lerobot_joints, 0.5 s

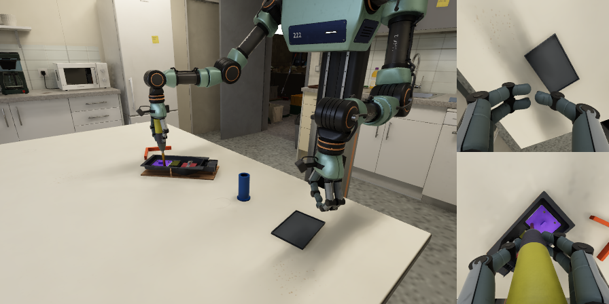R joints 33 16 57 14 -91 82, 576 -374 915, 0 2 -100, 0 -100 -2, 28, tips 0 -24 145, 12 21 146, -12 21 146. L joints 7 9 89 9 -96 62, 456 290 873, 0 -2 -100, -48 -88 1, 5, tips 0 12 129, 12 -11 131, -12 -10 130. Torso joints 868. Base. Camera 984 568 1221, -59 -73 -35, -78 63 0
{"right_j1.pos": 33.0, "right_j2.pos": 15.7, "right_j3.pos": 56.9, "right_j4.pos": 14.0, "right_j5.pos": -91.2, "right_j6.pos": 81.6, "right_grip.pos": 22, "right_thumb_x.pos": 0.0, "right_thumb_y.pos": -24.1, "right_thumb_z.pos": 145.5, "right_index_x.pos": 11.5, "right_index_y.pos": 21.1, "right_index_z.pos": 146.2, "right_middle_x.pos": -11.5, "right_middle_y.pos": 21.0, "right_middle_z.pos": 146.2, "left_j1.pos": 6.5, "left_j2.pos": 8.6, "left_j3.pos": 89.3, "left_j4.pos": 8.6, "left_j5.pos": -95.5, "left_j6.pos": 61.6, "left_grip.pos": 4, "left_thumb_x.pos": 0.0, "left_thumb_y.pos": 11.5, "left_thumb_z.pos": 129.1, "left_index_x.pos": 11.5, "left_index_y.pos": -10.8, "left_index_z.pos": 130.6, "left_middle_x.pos": -11.5, "left_middle_y.pos": -10.3, "left_middle_z.pos": 130.3, "t1.pos": 867.6, "forward.pos": 0.0, "left.pos": 0.0, "turn_left.pos": 0.0}

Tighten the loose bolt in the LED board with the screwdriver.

{"right_j1.pos": 32.9, "right_j2.pos": 15.6, "right_j3.pos": 56.1, "right_j4.pos": 13.9, "right_j5.pos": -90.6, "right_j6.pos": 81.5, "right_grip.pos": 10, "right_thumb_x.pos": 0.0, "right_thumb_y.pos": 0.0, "right_thumb_z.pos": 136.4, "right_index_x.pos": 11.5, "right_index_y.pos": 0.5, "right_index_z.pos": 138.6, "right_middle_x.pos": -11.5, "right_middle_y.pos": 4.4, "right_middle_z.pos": 140.7, "left_j1.pos": 6.6, "left_j2.pos": 8.5, "left_j3.pos": 89.3, "left_j4.pos": 8.6, "left_j5.pos": -95.6, "left_j6.pos": 61.6, "left_grip.pos": 4, "left_thumb_x.pos": 0.0, "left_thumb_y.pos": 12.0, "left_thumb_z.pos": 129.2, "left_index_x.pos": 11.5, "left_index_y.pos": -10.9, "left_index_z.pos": 130.5, "left_middle_x.pos": -11.5, "left_middle_y.pos": -10.4, "left_middle_z.pos": 130.2, "t1.pos": 867.3, "forward.pos": 0.0, "left.pos": 0.0, "turn_left.pos": 0.0}
